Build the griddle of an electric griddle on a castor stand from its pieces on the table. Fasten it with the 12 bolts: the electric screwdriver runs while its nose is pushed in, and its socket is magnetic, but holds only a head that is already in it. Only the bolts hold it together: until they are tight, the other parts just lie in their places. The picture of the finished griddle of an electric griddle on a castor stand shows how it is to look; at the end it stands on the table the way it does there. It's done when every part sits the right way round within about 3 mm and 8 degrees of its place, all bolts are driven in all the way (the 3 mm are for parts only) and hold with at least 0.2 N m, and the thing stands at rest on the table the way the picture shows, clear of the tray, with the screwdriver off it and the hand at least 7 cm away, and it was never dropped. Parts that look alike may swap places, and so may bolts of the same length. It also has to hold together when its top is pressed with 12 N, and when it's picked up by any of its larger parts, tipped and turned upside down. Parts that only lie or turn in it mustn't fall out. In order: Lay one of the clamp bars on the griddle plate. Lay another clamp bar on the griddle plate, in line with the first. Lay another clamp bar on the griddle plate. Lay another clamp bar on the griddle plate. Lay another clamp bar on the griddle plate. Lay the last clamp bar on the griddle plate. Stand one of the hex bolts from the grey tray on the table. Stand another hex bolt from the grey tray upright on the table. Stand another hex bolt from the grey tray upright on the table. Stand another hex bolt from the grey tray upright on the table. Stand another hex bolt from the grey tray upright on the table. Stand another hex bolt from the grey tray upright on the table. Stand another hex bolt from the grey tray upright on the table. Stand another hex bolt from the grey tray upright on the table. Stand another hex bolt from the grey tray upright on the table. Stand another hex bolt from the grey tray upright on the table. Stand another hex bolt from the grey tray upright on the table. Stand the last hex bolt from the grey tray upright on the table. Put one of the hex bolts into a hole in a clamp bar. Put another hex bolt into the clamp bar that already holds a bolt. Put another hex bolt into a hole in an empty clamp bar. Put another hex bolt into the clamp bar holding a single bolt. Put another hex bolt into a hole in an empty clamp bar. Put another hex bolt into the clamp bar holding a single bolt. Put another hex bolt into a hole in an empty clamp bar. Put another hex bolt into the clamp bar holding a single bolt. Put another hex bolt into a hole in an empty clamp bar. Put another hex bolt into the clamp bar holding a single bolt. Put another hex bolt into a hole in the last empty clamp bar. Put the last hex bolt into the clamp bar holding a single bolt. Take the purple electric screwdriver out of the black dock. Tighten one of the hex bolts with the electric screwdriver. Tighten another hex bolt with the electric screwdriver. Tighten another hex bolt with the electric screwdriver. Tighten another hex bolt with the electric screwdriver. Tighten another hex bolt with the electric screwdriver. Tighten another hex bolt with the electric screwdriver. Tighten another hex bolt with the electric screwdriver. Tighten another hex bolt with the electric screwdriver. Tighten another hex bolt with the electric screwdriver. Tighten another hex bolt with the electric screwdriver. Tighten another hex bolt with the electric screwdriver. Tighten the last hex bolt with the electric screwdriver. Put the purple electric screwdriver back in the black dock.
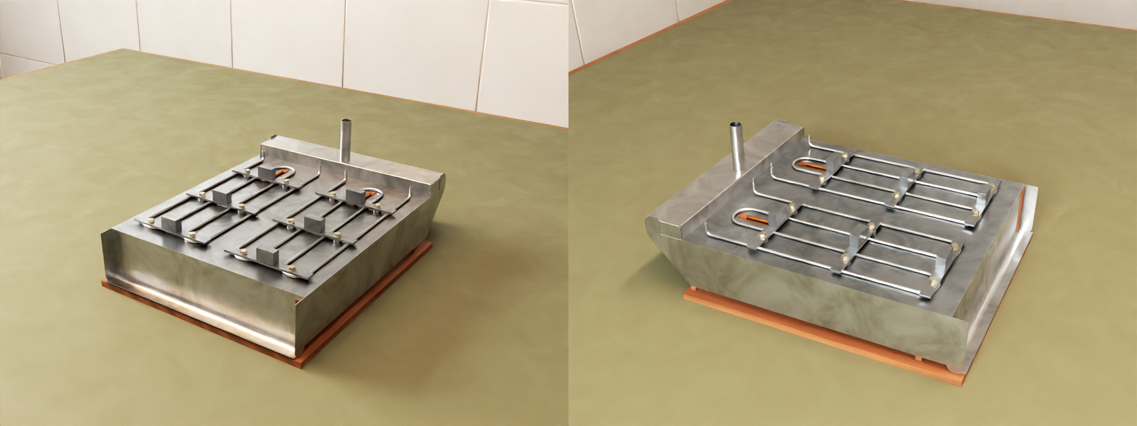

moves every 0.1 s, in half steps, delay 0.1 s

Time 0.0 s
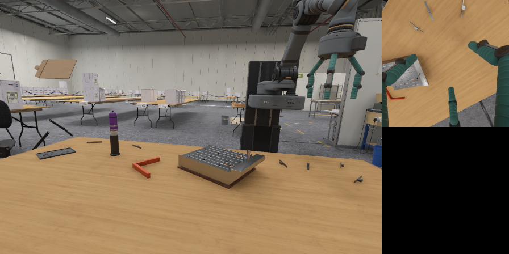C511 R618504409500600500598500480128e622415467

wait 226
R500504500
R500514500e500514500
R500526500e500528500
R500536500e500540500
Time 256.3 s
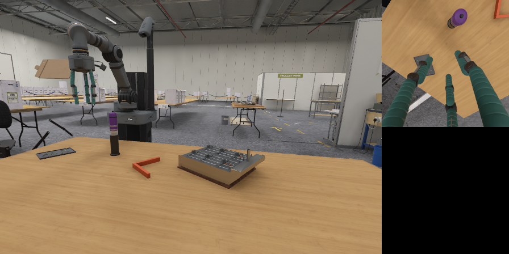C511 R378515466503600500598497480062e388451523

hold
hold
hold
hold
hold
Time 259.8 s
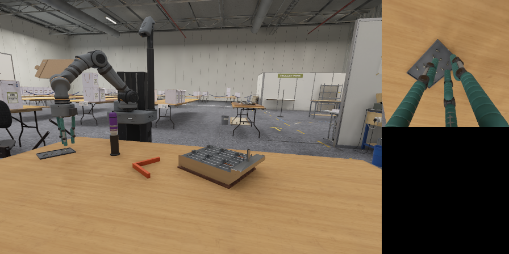C511 R339571480501600500567499574034e366461517

R493514502499496502500
R497508500500498500500
R500504500
hold
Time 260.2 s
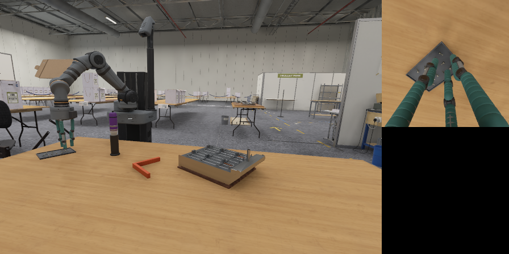C511 R338574481501600500565499576034e364462517

hold
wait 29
R500500500500500500479
hold
hold
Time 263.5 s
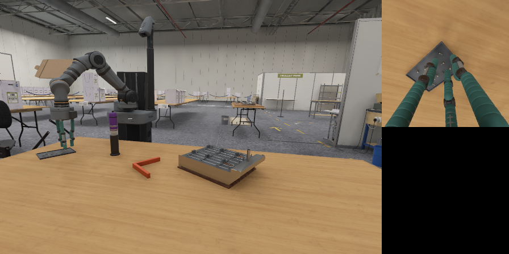C511 R338574481501600500565500576027e365462517

hold
hold
hold
hold
R501502498500502500500
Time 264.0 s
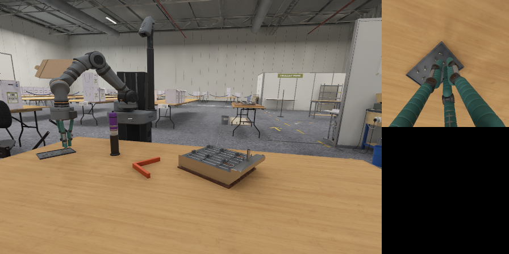C511 R338574481501600500565500576013e365462517

R501504498500508500500
R501508498499514502500
R500512497497518500500
R501514498497516500500
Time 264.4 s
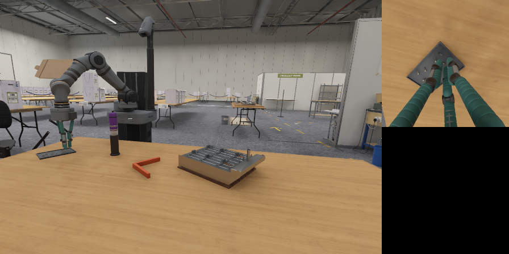C511 R338575480500600499572500569013e365463516

R501512498500510500500
R501510498
R498510499
R497510500499498502500
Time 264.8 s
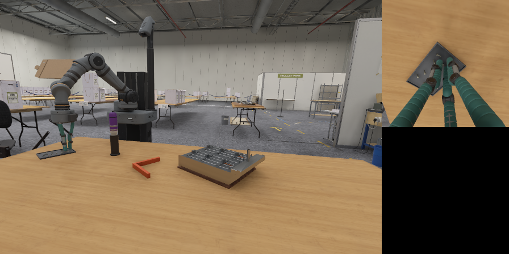C511 R338578480500600499575500566013e364464515

R499506502500496500500
R502504501500488500500
R500502500500476500500
R500500500500474500500
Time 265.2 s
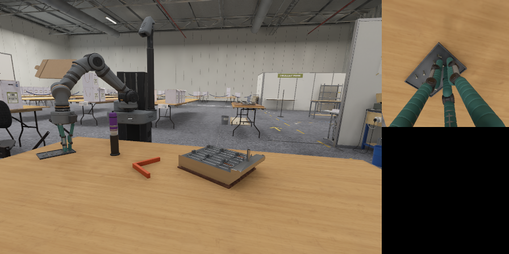C511 R338579480500600499568501573013e364465515

R497498500500478500500
R500500500500486500500
R500500500
hold
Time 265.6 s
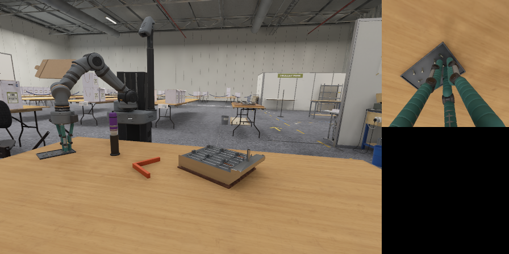C511 R338579480500600499560501580013e363464515

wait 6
R500500500500500500496
hold
hold
hold
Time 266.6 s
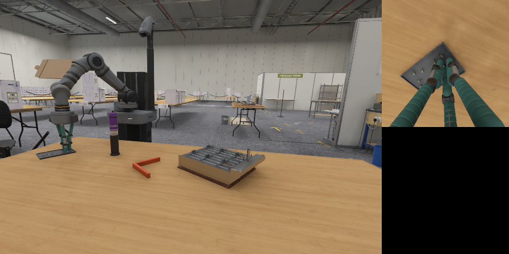C511 R338579480500600499560501580010e363464515

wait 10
R500496500
R500488500
R500480500
R500474500
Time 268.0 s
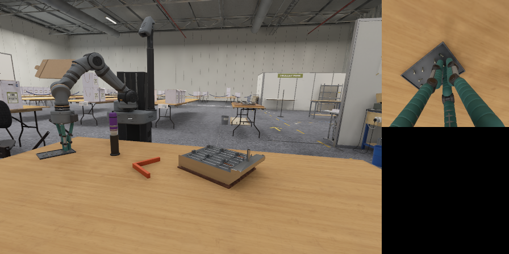C511 R338577480500600499560501580010e364463516

R503470500
R505470496500502497500
R514480488499506492500
R524492481498510486500
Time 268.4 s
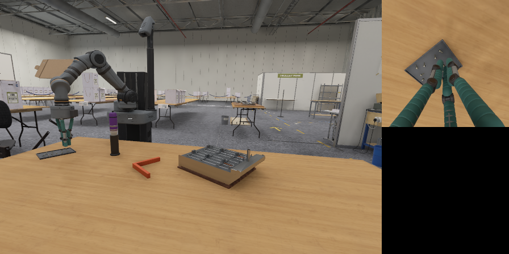C511 R339571480501600499560501580010e365460518

R536498472499516482500
R545500464498520479500
R554502458499522474500
R556502455499522472500
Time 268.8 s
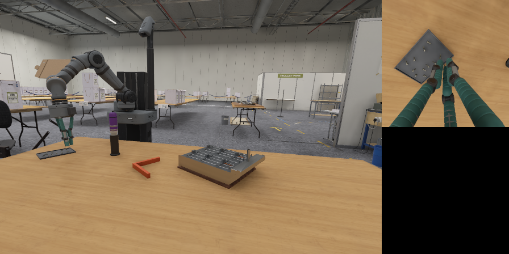C511 R348570473516599497570492571010e363463513

R556502455499522472500
R558502456500524470500
R559502454501524468500
R559502452503524470500
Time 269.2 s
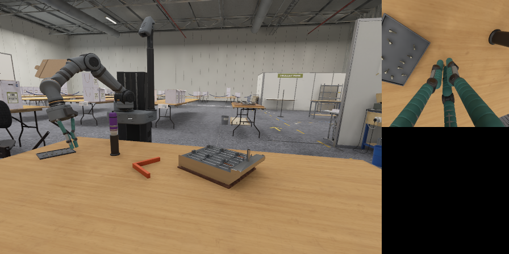C511 R359570464533594493577477560010e360467509

R558502453503522470500e489538474
R559500454504522468500
R559500454506520469500
R559502454508520469500
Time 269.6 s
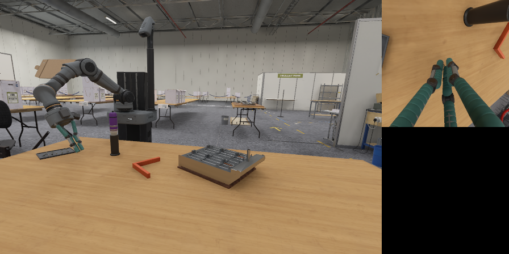C511 R373570452554583489578455544010e357476501

R559502454508520469500
R559500454508520469500
R558500456511518468500
R556502455511518468500
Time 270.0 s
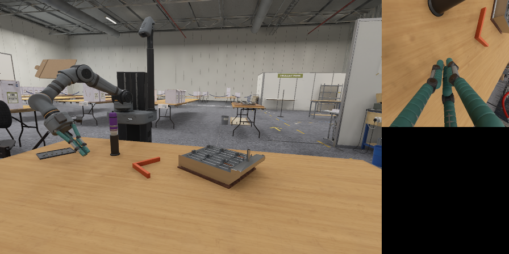C511 R386570442570570486570435529010e356486494

R558504453511516468500
R559504454514516468500
R559504454514514468500
R559504454514514468500
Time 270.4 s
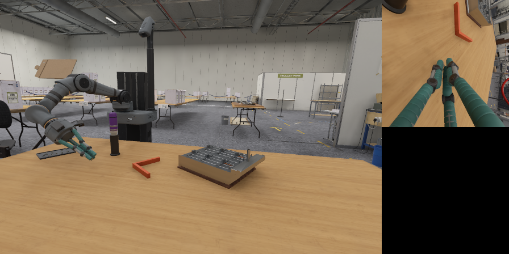C511 R397571433582555485557419516010e356496489

R556504455514514468500
R555504456514512471500
R548504463512508474500
R537502470510508480500
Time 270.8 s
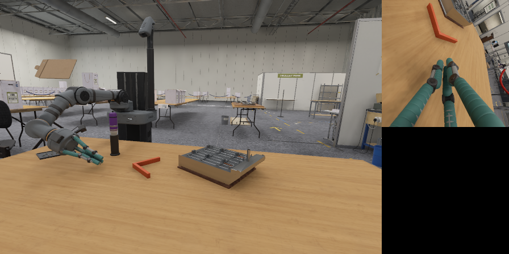C511 R411572423592535483535406500010e358516483

R524502478508506486500
R515502486504504491500
R506502492
R502500497
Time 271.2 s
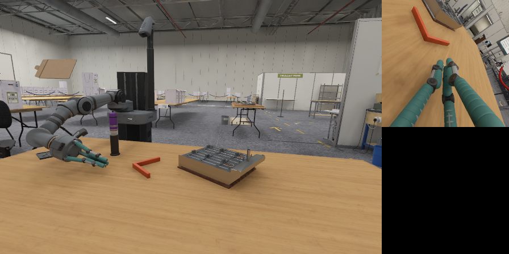C511 R416572419595527482526404494010e359524482

hold
hold
B500501500
B500509500
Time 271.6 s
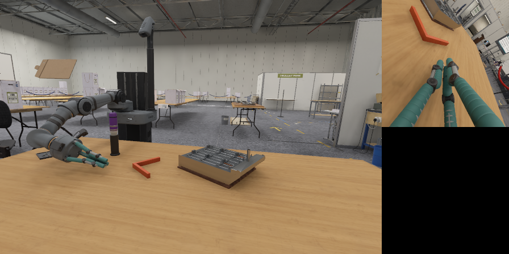C511 R416572419595526482526404494010e359523482

B500523500
B500538500
B500546500
B501544500
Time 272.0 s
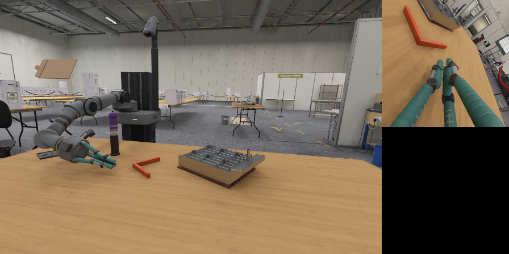C511 R431572416595527482526404494010e374523480

B501532500
B500515500
hold
hold
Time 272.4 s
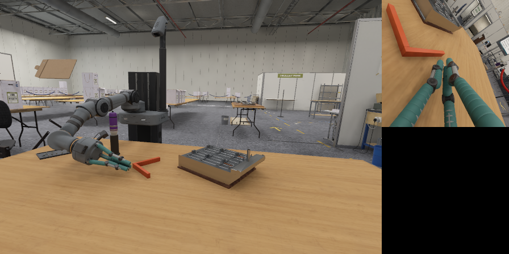C511 R440572414595527482526404494010e382523478

hold
hold
hold
hold
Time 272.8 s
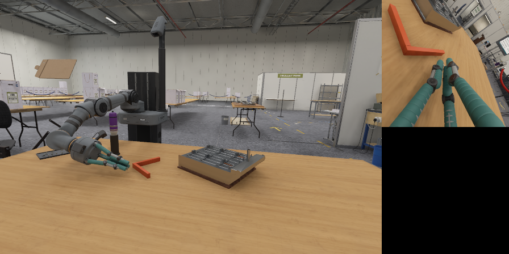C511 R439572414595527482526404494010e382523478

hold
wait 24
R500496500
R500490500
R500486500500502500500
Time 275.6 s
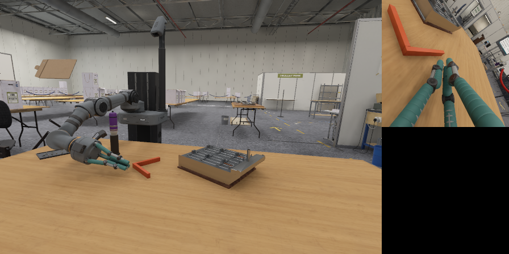C511 R439571414595527481526404494010e382522478

R498484499500506500500
R500488497500512500500
R501490498500520500500
R501492498500524500500
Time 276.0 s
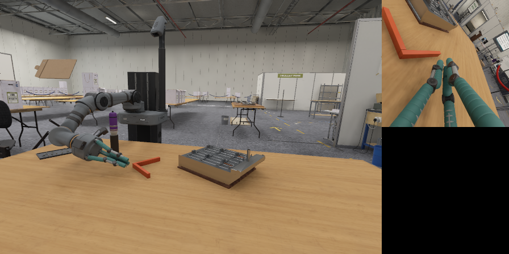C511 R439568414592526472525403492010e384513479

R501492498500524500500
R500496497500520500500
R498498499502514501500
R498498499502506501500
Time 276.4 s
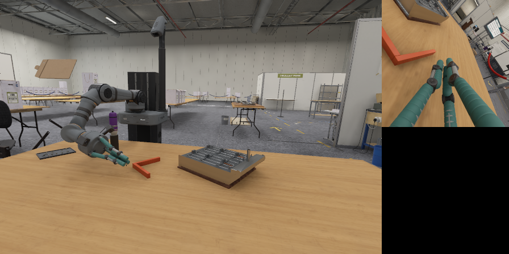C511 R439567413587526458523404488010e388505482

R500500500500502500500
hold
R500500500
hold
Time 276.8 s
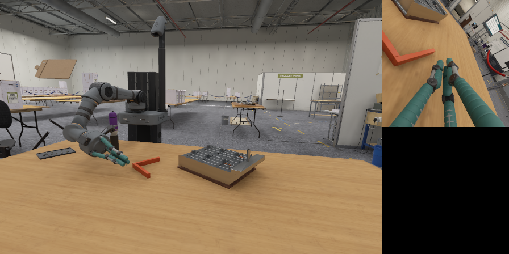C511 R439567413587526457523404488010e388504482

B500504500
B500515500
B500529500
B500543500
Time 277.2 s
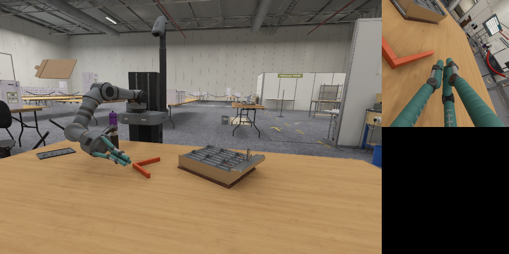C511 R444567412587526457523403488010e394504481

B500552500
B501556500
B501554500
B500547500
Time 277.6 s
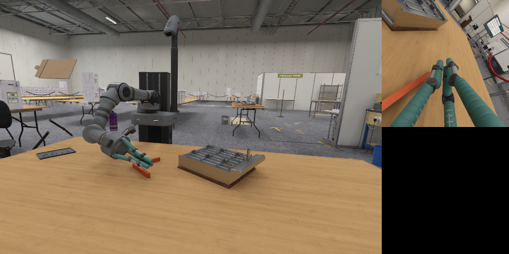C511 R468567407587526457523404488010e418504477

B500535500
B500520500
hold
hold
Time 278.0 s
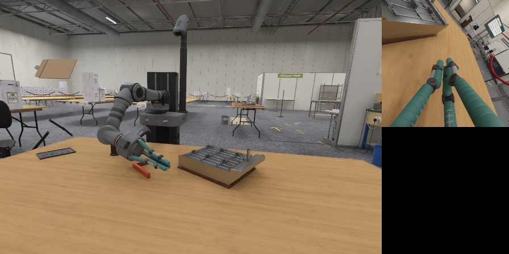C511 R479567406586527457524404488010e428504475

hold
hold
hold
hold
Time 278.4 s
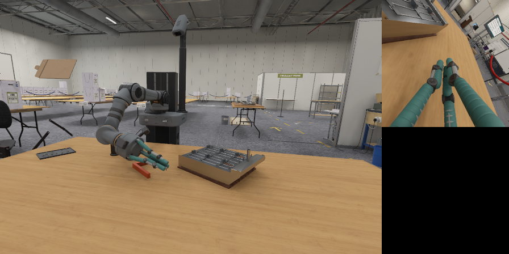C511 R478567406587526457523404488010e427504475

hold
hold
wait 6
R500494500
R500486500
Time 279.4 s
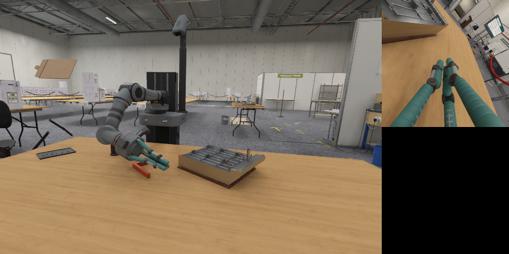C511 R478567406587526457523404488010e427504475

R500472500
R502456501
R503440502
R506430505
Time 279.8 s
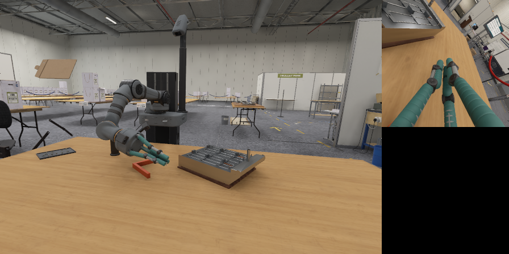C511 R478559406586526457523404488010e428496477

R515434514
R525448524
R544466538
R560480550
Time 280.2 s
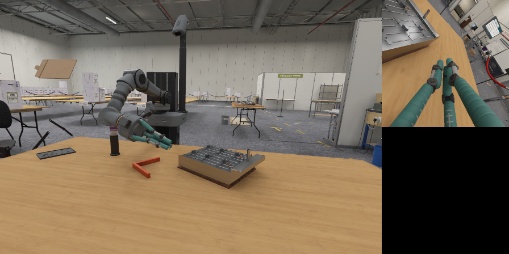C511 R482546410586527457524404488010e434484482

R571490558
R576496565
R577500568
R577502568
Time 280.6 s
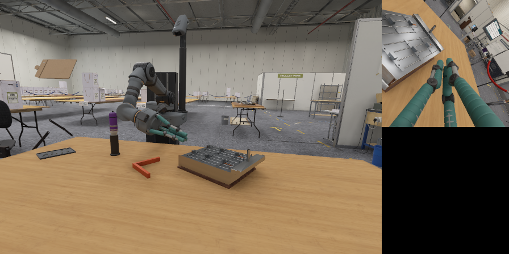C511 R498544423586526457523404488010e445477490

R571500568
R561500568
R534500568
R506500565
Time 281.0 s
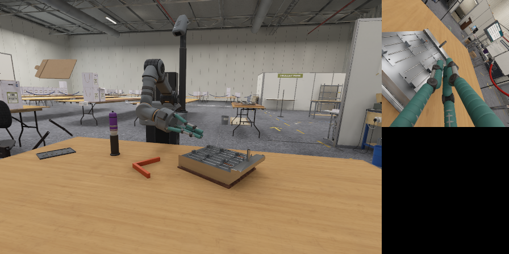C511 R511544436586526457523404488010e453473495

R473500562
R444498561
R426500559
R418502559
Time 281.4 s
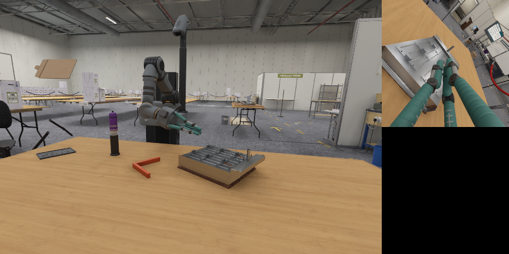C511 R505544452586527456524404488010e445468502

R416502559
R414502561
R422506557
R430514550
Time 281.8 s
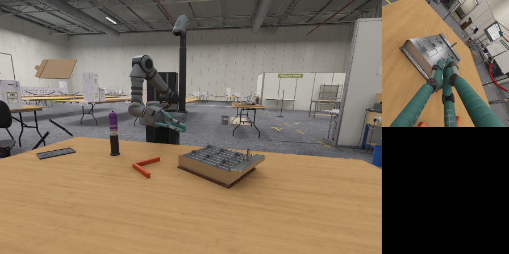C511 R487545465586526456524404488010e428467507

R444530538e433526512
R457546528
R474560518
R488572509
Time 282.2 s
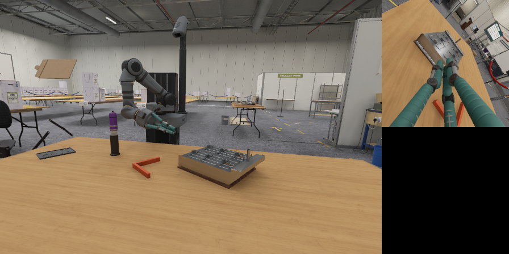C511 R476552473586526457523403488010e414476508

R495578504
R499576502e479570484
R497564500
R500548500
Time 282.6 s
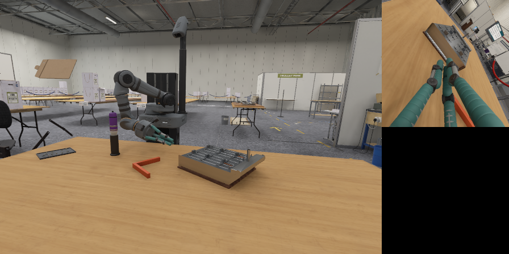C511 R475569474587526457523403488010e408493503

R500536500
R500528500
R498518499
R500510500
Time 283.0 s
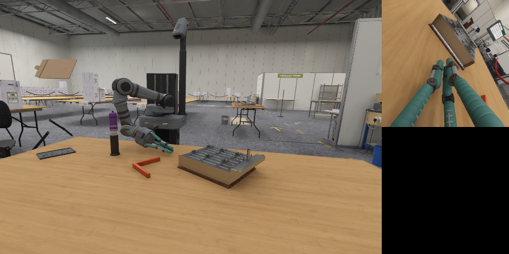C511 R475576474587526457523403488010e407499502

R500504500
hold
hold
hold
hold
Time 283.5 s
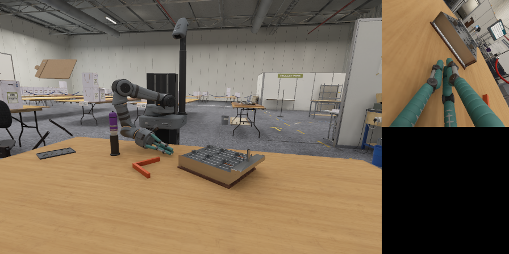C511 R475577474586527457524404488010e407499502

R500502500
hold
R500504500
hold
R500502500
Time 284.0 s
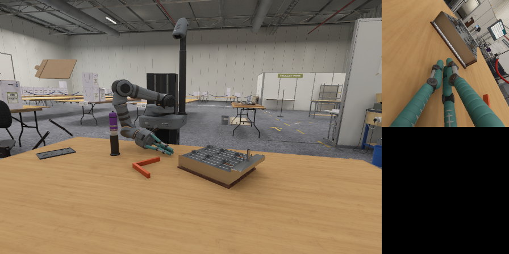C511 R475578474586527457524404488010e407499502

R500502500
hold
R500502500
R500504500
